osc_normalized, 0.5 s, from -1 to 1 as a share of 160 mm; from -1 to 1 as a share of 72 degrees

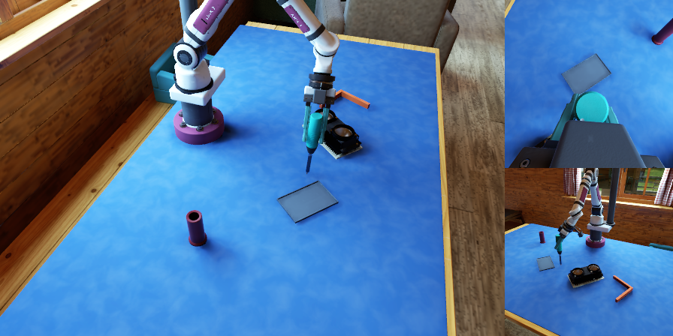R 403 -105 150, 7 -49 -87, -99 -15 1, 33. Camera 486 -901 814, -22 67 -71, 95 31 0

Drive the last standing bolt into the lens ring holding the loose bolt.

[0.003, -0.001, -0.008, 0.000, 0.000, 0.004, 0.99]
